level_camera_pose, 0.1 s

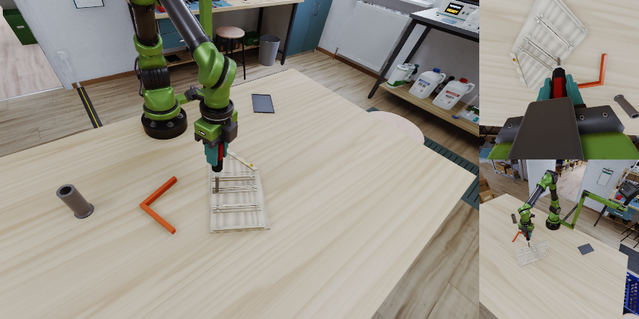R -26 405 373, 0 100 -1, -56 -1 -83, 28. Camera 584, 6 74 67, 100 -8 0
R494601343500600499444499417028

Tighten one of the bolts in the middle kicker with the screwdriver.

R493602344500600501444500417000
